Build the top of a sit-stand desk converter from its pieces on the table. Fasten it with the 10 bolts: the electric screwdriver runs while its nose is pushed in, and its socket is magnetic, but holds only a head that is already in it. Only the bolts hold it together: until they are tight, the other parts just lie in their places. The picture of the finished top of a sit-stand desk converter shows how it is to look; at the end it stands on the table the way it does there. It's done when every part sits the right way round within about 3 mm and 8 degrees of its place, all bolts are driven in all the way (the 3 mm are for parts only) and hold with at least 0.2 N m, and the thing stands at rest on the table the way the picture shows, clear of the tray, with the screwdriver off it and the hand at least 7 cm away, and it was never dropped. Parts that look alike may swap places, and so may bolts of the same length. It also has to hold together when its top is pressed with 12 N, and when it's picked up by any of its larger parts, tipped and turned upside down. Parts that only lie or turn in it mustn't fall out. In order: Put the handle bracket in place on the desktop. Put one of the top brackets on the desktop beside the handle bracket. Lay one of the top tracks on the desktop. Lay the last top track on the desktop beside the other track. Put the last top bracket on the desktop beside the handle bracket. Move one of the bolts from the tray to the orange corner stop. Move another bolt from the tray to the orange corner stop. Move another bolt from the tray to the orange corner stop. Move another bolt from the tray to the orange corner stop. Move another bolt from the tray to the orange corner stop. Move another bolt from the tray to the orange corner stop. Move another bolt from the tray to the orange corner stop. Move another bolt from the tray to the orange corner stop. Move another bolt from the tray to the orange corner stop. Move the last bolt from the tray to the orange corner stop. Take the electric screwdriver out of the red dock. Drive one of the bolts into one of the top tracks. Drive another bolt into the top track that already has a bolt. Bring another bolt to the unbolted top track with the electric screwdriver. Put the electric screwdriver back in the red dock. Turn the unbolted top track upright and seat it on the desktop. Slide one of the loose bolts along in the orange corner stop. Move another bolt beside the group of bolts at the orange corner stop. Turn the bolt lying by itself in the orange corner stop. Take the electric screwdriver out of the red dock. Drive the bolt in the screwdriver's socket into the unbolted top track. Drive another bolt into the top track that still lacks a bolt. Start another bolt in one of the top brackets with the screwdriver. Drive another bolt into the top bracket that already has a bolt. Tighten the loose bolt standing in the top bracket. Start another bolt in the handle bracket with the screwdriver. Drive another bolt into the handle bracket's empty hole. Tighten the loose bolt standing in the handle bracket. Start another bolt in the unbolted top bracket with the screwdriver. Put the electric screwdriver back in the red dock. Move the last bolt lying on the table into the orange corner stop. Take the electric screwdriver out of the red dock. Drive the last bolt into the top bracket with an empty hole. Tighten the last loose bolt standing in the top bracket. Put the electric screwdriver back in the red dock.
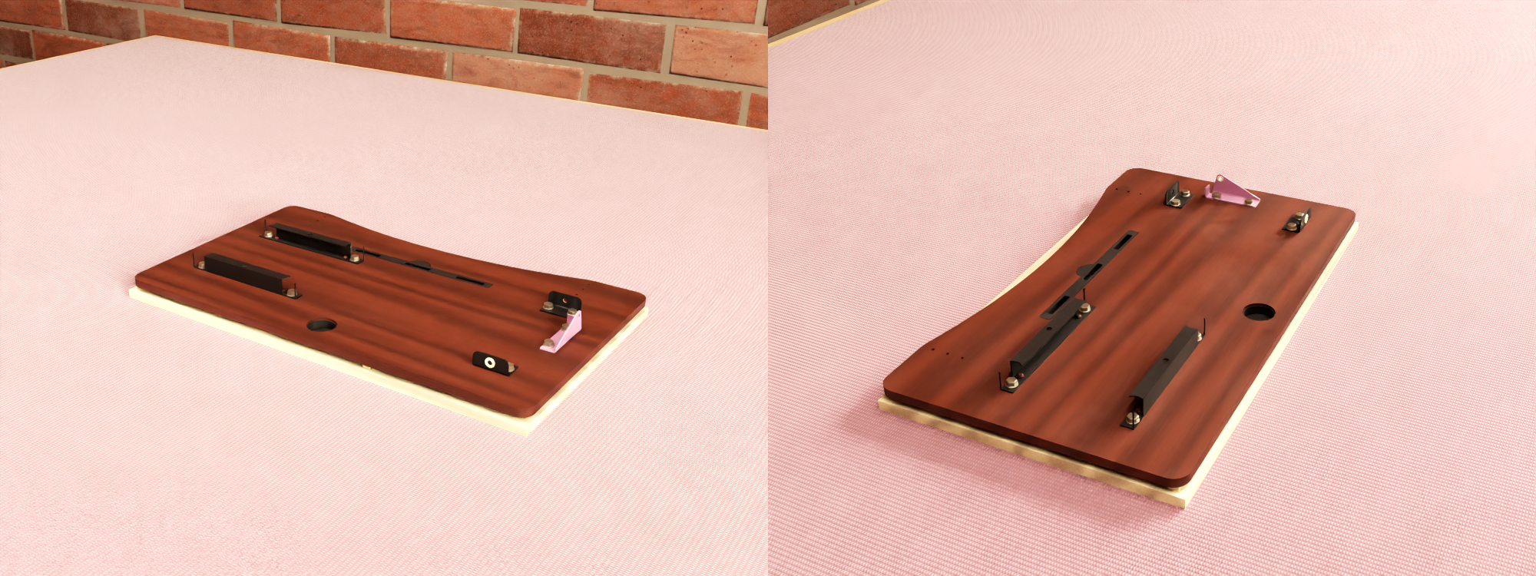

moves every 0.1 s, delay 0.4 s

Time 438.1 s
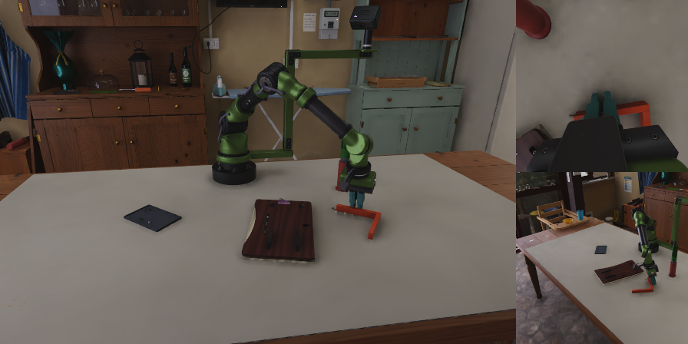C521 R577626491512597521588499452010e512530509

hold
hold
hold
hold
